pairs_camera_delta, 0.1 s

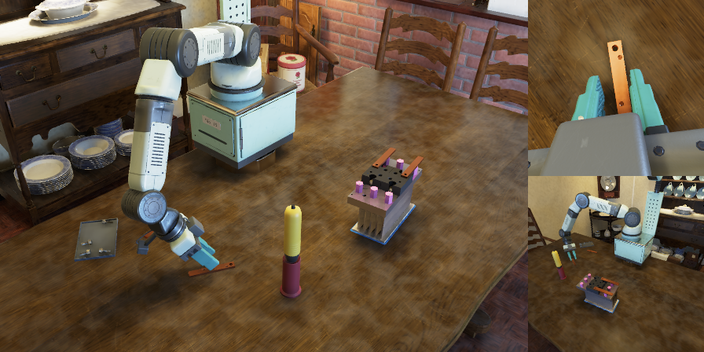R -127 190 1235, 55 58 60, 31 52 -79, 30. Camera 877, 0 -84 -55

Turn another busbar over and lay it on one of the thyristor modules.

position x=+4 y=+14 z=+8 rotation rx=-0.1 ry=+0.4 rz=+0.3 grip=-5
